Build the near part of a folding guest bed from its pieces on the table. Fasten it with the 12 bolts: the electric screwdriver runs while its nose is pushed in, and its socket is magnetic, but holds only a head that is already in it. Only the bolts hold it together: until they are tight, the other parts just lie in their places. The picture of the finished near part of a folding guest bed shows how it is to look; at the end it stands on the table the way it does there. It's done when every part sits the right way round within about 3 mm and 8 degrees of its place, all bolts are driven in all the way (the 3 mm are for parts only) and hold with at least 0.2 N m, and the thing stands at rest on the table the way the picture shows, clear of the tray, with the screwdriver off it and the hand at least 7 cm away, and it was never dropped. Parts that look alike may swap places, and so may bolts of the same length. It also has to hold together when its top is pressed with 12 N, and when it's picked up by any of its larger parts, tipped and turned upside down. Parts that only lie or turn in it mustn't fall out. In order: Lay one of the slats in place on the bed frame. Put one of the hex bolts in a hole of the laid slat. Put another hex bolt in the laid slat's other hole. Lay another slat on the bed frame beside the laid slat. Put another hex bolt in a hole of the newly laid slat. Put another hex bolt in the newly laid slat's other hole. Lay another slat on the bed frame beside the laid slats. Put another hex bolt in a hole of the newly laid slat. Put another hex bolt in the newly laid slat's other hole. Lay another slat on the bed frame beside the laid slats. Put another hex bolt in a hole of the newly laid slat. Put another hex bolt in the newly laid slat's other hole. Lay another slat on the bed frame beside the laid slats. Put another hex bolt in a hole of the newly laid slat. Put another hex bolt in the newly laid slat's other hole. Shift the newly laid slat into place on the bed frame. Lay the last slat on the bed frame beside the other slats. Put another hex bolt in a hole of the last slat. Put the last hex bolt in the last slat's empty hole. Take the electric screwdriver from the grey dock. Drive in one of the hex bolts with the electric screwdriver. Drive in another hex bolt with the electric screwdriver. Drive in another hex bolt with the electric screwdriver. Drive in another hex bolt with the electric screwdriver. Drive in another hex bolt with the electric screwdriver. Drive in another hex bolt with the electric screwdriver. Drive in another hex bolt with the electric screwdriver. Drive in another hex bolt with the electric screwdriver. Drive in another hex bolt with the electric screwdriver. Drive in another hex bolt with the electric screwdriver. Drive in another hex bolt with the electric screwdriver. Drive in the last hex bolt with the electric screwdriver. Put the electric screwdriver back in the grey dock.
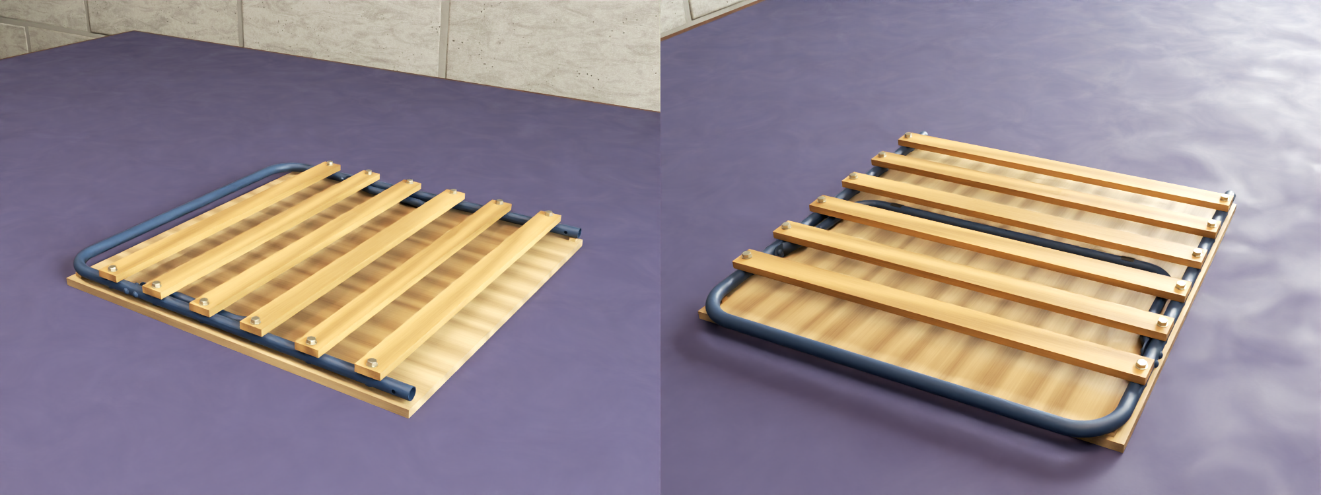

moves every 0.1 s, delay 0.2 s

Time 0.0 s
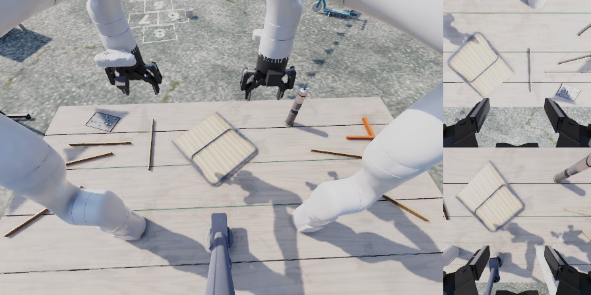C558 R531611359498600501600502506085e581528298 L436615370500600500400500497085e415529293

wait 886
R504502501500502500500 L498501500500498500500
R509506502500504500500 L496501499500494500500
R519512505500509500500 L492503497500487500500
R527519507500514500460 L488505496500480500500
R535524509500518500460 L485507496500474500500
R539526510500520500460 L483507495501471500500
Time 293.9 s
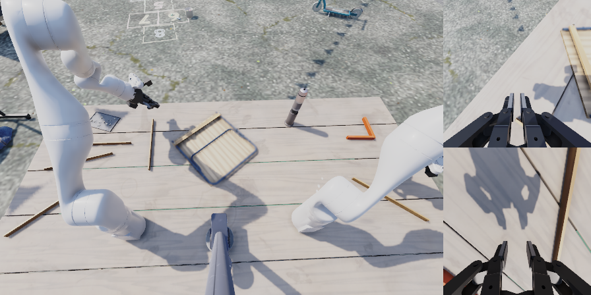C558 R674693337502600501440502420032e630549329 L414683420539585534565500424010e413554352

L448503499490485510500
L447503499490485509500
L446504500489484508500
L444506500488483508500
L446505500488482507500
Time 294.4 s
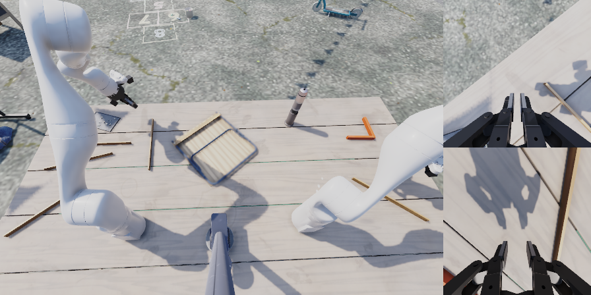C558 R674693337502600501441502420032e630549329 L386684419517595525583500445010e417558357

L446506498488481506500
L447507498487481505500
L449510499487481504500
L452513499488481503500
L458516499490483502500
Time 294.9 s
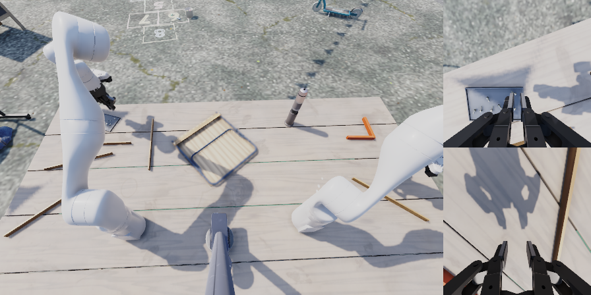C558 R674693337502600501441502420032e630549330 L358686418501600506597500476010e413575370

L467517500492486501500
L479517501494490500500
L489515501
L496511500
L500505500
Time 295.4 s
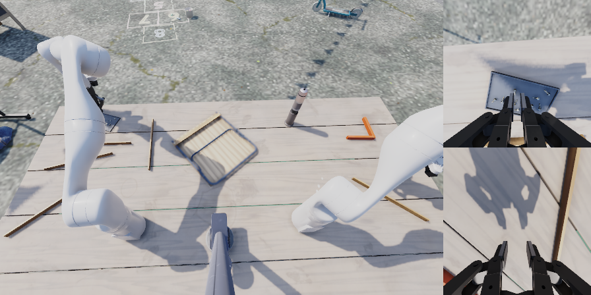C558 R674693337502600501441502420032e630549330 L344694418500600492600500498010e402591379

hold
hold
hold
hold
hold
hold
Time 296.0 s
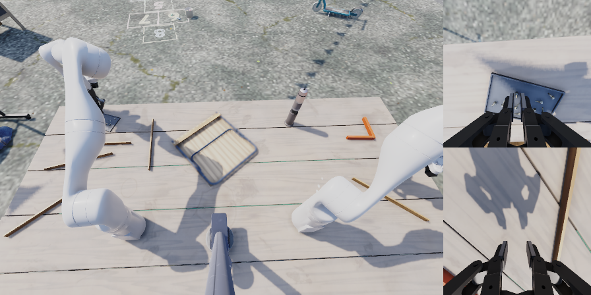C558 R674693337502600501441502420032e630549329 L344696418500600493600500497010e402592379

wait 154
R498500496
R495500491
R491499481
R487498473
R486499470e497492483
R487500474
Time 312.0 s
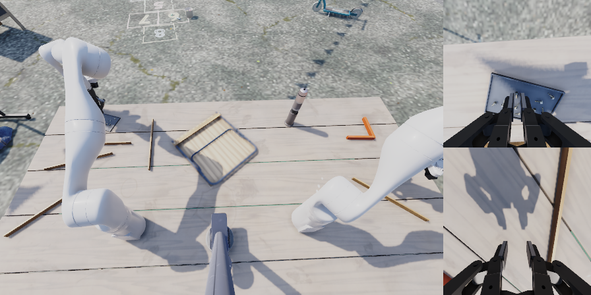C558 R671693332502600501441502420032e629547325 L344696418500600493600500497010e402592379

R491502479
R493503484
R495506490
R498509494
R499512497
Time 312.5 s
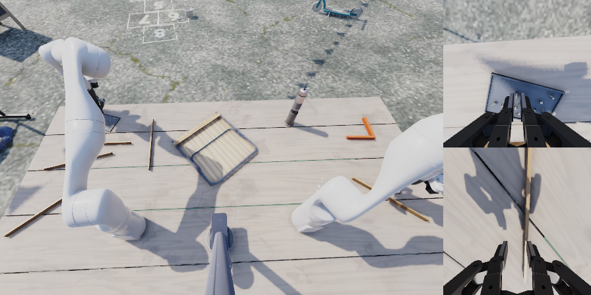C558 R666694321502600501441502420032e630545319 L344696418500600493600500497010e402592379

R501510500
R502506503
R504502505
R504501506
R504500506
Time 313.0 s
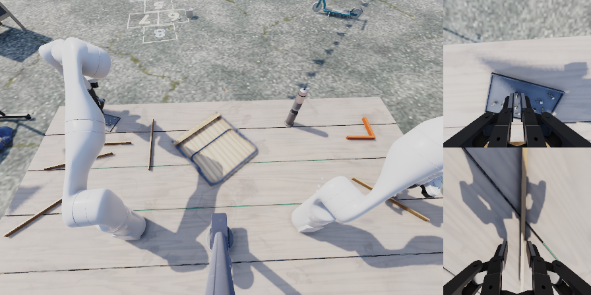C558 R666698320502600501441502420032e633547320 L344696418500600493600500497010e402592379

R504500505
hold
hold
hold
hold
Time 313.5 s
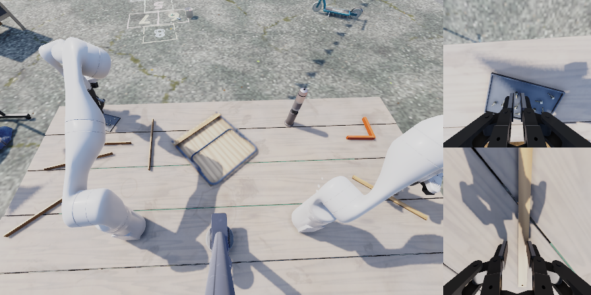C558 R668698322502600501441502420032e634548321 L344696418500600493600500497010e402592379

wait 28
R498499498
R496500495
R495501494
R496503495
R498505498
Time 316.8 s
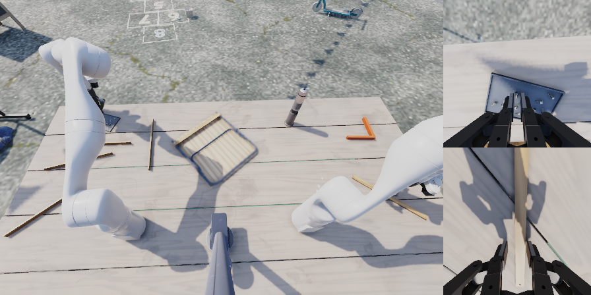C558 R666699321502600501441502420032e634548320 L344696418500600493600500497010e402592379

R499506499
R499505500
R500502500
hold
hold
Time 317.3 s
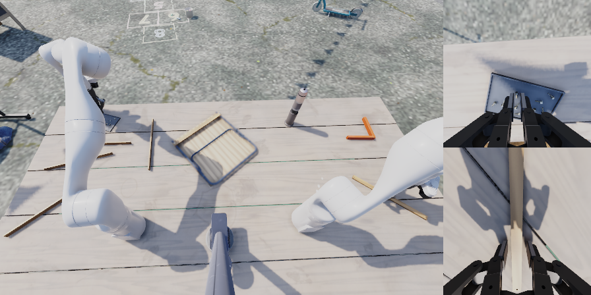C558 R666701320502600501441502420032e635549320 L344696418500600493600500497010e402592379

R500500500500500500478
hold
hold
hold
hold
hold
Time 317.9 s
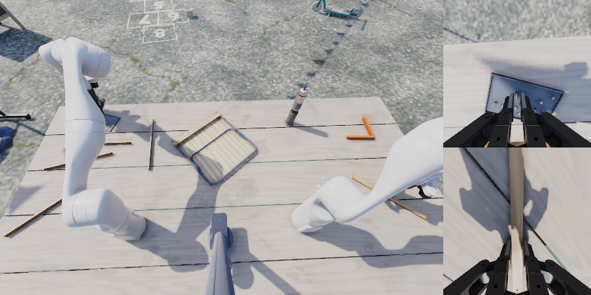C558 R666701320502600501441502420017e635549320 L344696418500600493600500497010e402592379

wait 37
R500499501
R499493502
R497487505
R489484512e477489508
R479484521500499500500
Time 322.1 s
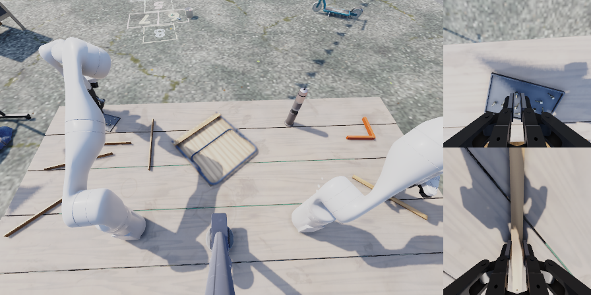C558 R665698321502600501440502420017e633547319 L344696418500600493600500497010e402592379

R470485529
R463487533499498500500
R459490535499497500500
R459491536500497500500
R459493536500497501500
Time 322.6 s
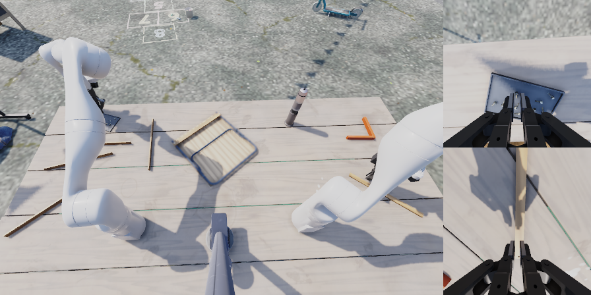C558 R649691336503600501443502418010e615541326 L344696418500600493600500497010e402592379

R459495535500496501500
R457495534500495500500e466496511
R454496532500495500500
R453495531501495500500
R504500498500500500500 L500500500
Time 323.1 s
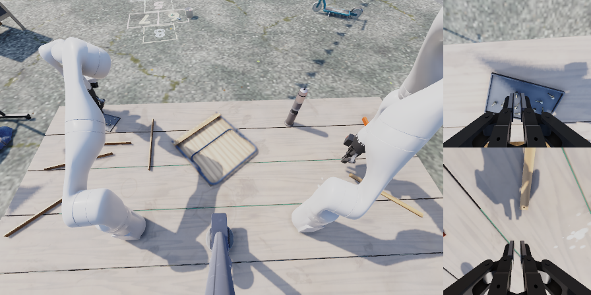C558 R627688354502600501449502414010e597538332 L344696418500600493600500497010e402592379

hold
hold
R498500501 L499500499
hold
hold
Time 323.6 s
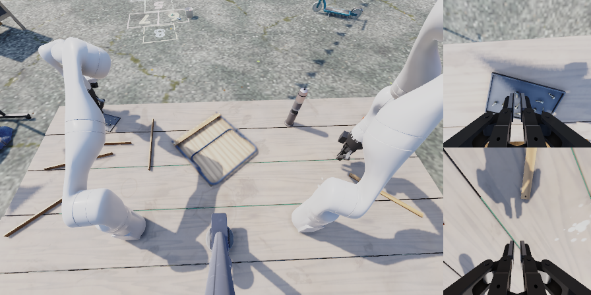C558 R628688353502600500449502414010e598538332 L344696418500600493600500497010e402592379

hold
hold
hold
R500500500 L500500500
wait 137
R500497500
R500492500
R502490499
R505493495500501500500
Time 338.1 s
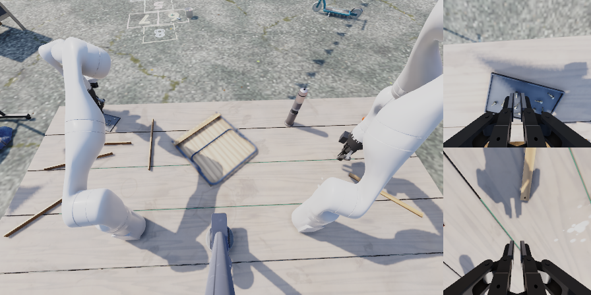C558 R628686353502600501449502414010e597538330 L344696418500600493600500497010e402592379

R512495489500502500522
R521495481500503500500
R530496475500504500500
R537498470500504500500
R540500467500503501500e525504494
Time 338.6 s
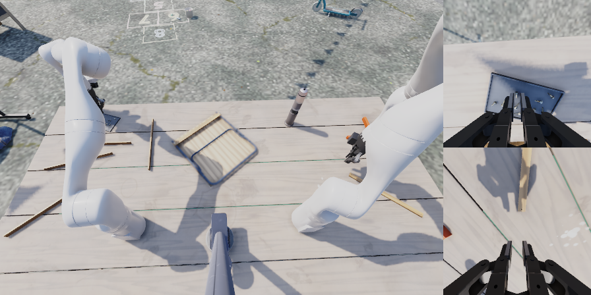C558 R636683346503600501445502416032e600536325 L344696418500600493600500497010e402592379

R541503467500503501500
R539507468
R538510469500502500500
R531514473
R522518479500501499500
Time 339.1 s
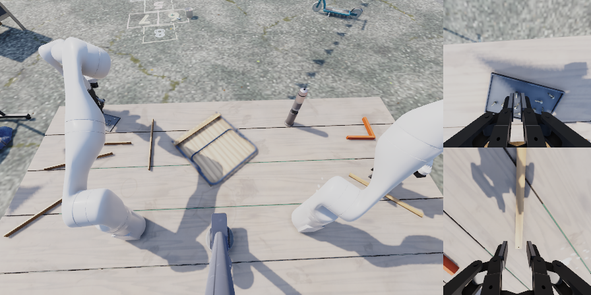C558 R657686329501600501441502419032e616540322 L344696418500600493600500497010e402592379

R513518487
R506514494
R502509499
R500504500
hold
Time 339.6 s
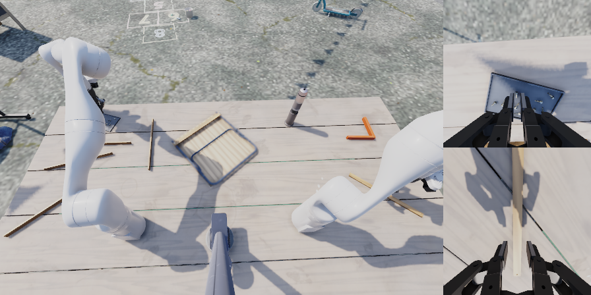C558 R663693323502600501441502419032e627544321 L344696418500600493600500497010e402592379

hold
hold
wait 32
R500502500
R499503500
R498506500500501500500
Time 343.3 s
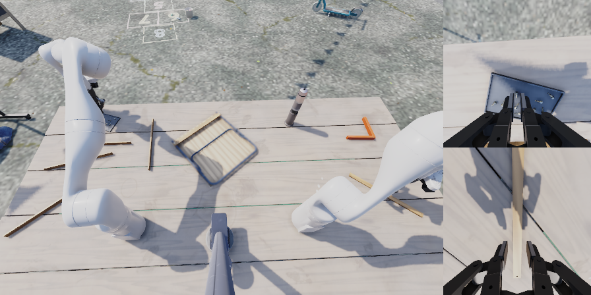C558 R664694323502600501441502419032e627544321 L344696418500600493600500497010e402592379

R499509500500501500500
R500512500
R500512501
R500510500
R500508500
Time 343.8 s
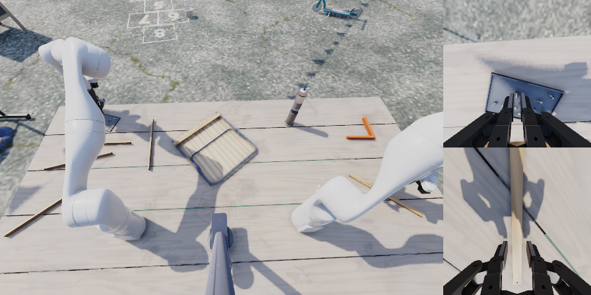C558 R663698323502600501440502420032e631547322 L344696418500600493600500497010e402592379

R500506499
R500504500
hold
hold
R500499500500500500478
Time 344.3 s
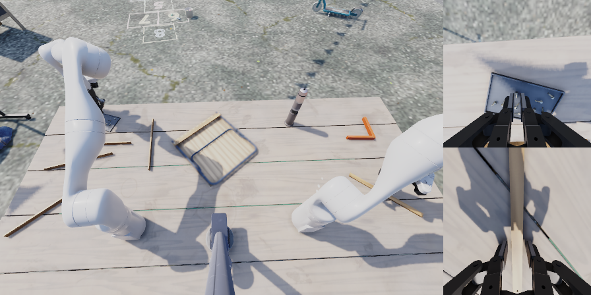C558 R663701323502600501440502420032e634549323 L344696418500600493600500497010e402592379

hold
hold
R500500500
hold
hold
hold
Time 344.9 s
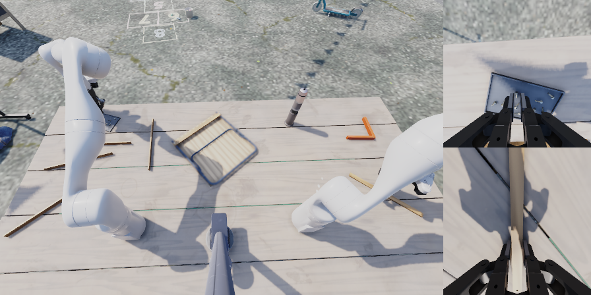C558 R663701323502600501440502420017e634549323 L344696418500600493600500497010e402592379

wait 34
R499498500
R498492501
R494486506
R485482516
R474483526500499500500
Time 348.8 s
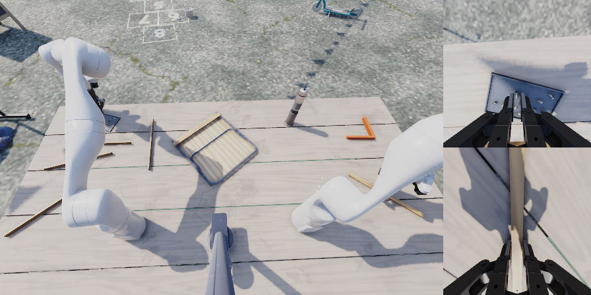C558 R663699323502600501440502420017e630546322 L344696418500600493600500497010e402592379

R466485533e460488519
R461487536499498500500
R459488538499497500500
R459489538500496500500
R457491537500496500500
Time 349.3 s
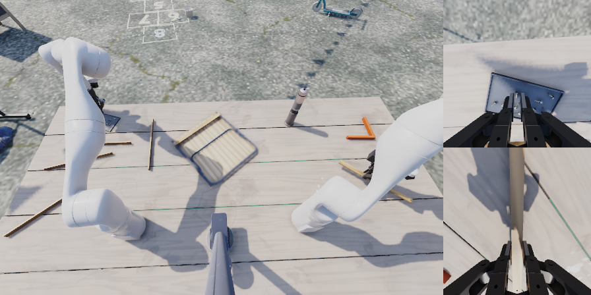C558 R647691338502600501442502419017e610541330 L344696418500600493600500497010e402591379

R456493535500496500500
R454495532500495501500
R454496531501494501500
R454496531501494500500
R453497529500494500500
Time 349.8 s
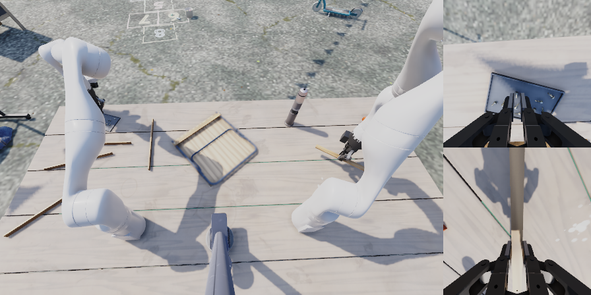C558 R624687356502600501448502414017e592538333 L344696418500600493600500497010e402592379

R451497527500493500500e468501505
R450497525500492501500
R449497523500491501500
R450497523501491500500
R449497522500490500500
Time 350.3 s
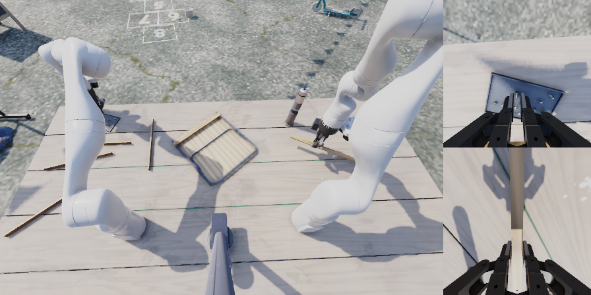C558 R598685371502600501459502409017e577538335 L344696418500600493600500497010e402592379

R449498520500489500500
R448499517500489500500e473505502
R447500514500489501500
R446499514501488501500
R446499513500488501500
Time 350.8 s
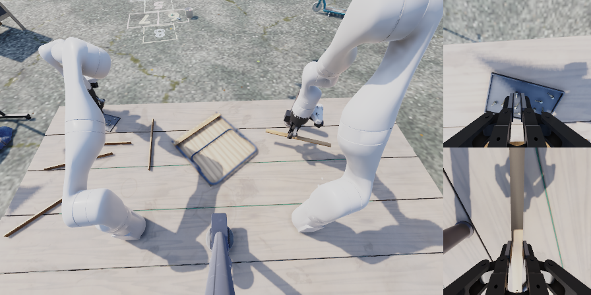C558 R571684381502600501477502403017e563540336 L344696418500600493600500497010e402592379

R445500511500487500500e472508502
R445501510500486500500
R445501509500486500500
R445501507500486500500
R444501505501485501500
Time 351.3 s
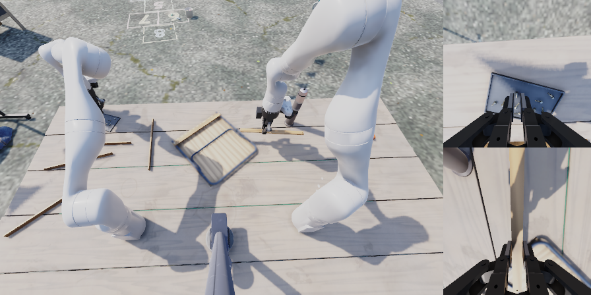C558 R542684386501600502500502400017e550544337 L344696418500600493600500497010e402592379

R444501502500485501500
R445502501500484500500e474512501
R444503499500484500500
R444504498500483500500
R444504497500483500500
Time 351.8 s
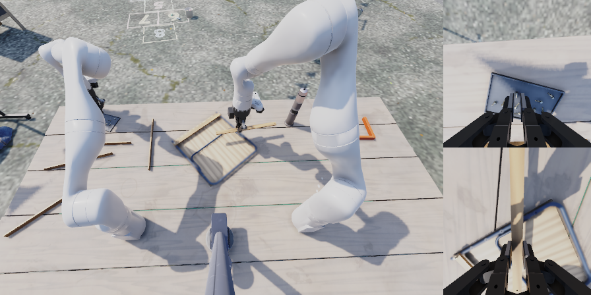C558 R513685388501600502528502404017e537550337 L344696418500600493600500497010e402592379

R444505495500483501500e473517500
R445507494500483501500
R448508495501484500500
R455510495500486500500
R464513495500488500500
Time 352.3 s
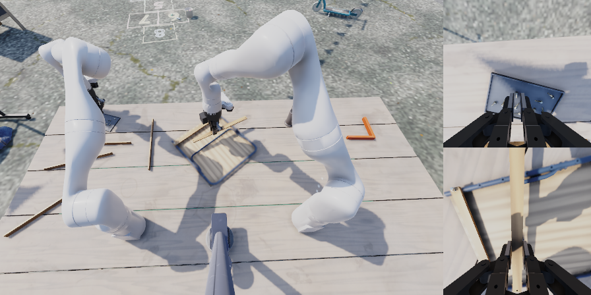C558 R484687385500600502556502417017e523560338 L344696418500600493600500497010e402592379

R477514498500492501500
R488513499500496501500
R497509501
R500505500
hold
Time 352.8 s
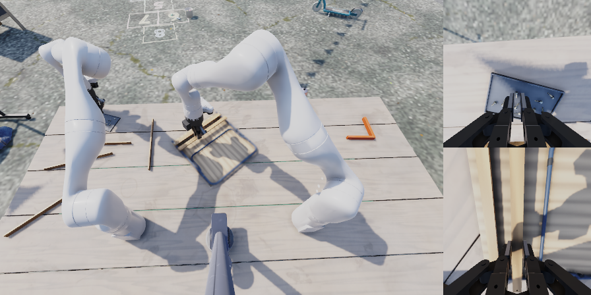C558 R470694383500600502568502426017e516567340 L344696418500600493600500497010e402592379

hold
hold
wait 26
R500502501
R500503501
R501505501
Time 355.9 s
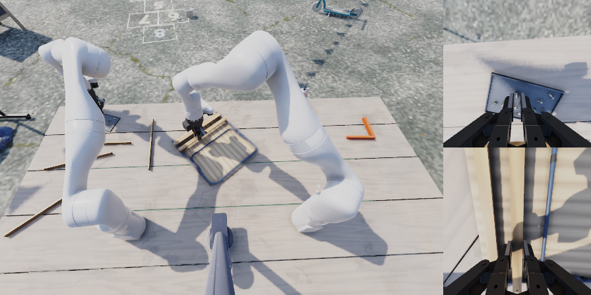C558 R470695383499600502568502426017e517567340 L344696418500600493600500497010e402592379

R500504501
R501504501
R500503500
hold
hold
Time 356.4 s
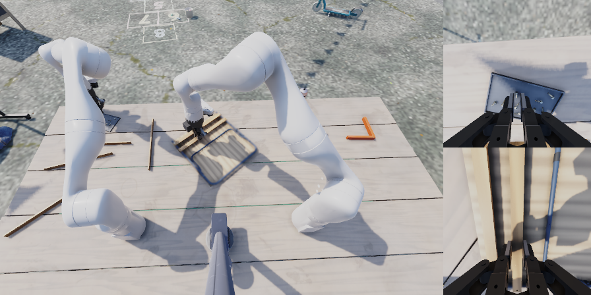C558 R471697384499600502567502426017e516568341 L344696418500600493600500497010e402592379

hold
hold
hold
hold
hold
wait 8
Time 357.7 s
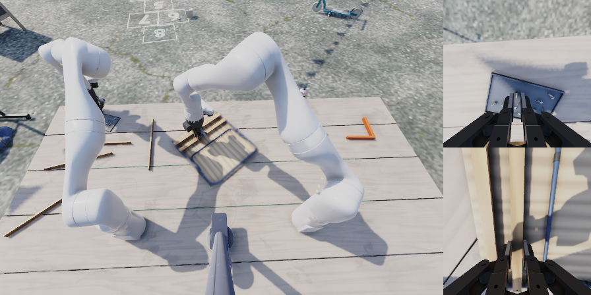C558 R471697384499600502567502426017e516568341 L344696418500600493600500497010e402592379

hold
hold
hold
hold
hold
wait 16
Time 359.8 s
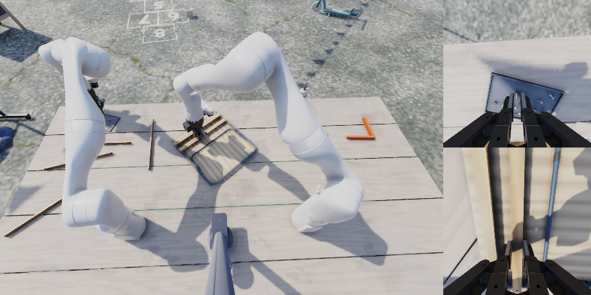C558 R471697384499600502567502426017e516568341 L344696418500600493600500497010e402592379

hold
hold
hold
hold
hold
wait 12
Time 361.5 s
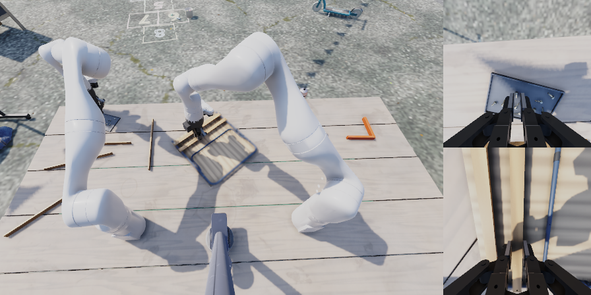C558 R471697384499600502567502426017e516568341 L344696418500600493600500497010e402592379

hold
hold
hold
hold
hold
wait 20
